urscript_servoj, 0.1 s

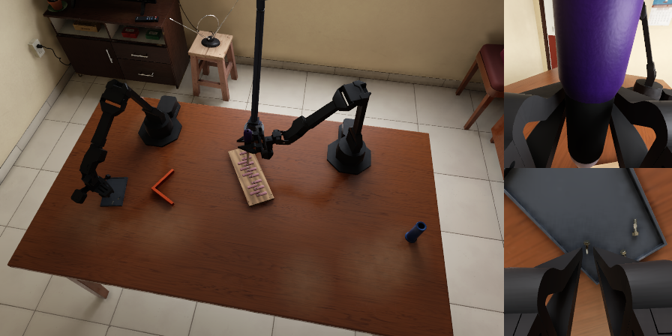R joints -15 23 99 0 59 8, 471 -583 22, 0 0 -100, 40 91 0, 12. L joints 69 6 126 -1 -42 1, 243 -15 222, 35 -94 1, -94 -35 0, 29. Camera 1114 200 1395, -54 -10 -83, -18 98 -1
servoj([-0.2680, 0.3954, 1.7238, 0.0015, 1.0258, 0.1461]) # right
rq_move(209) # right
servoj([1.2040, 0.1059, 2.1935, -0.0217, -0.7368, 0.0130]) # left
rq_move(142) # left

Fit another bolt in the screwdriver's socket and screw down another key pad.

servoj([-0.2682, 0.3988, 1.7242, 0.0015, 1.0224, 0.1461]) # right
rq_move(180) # left
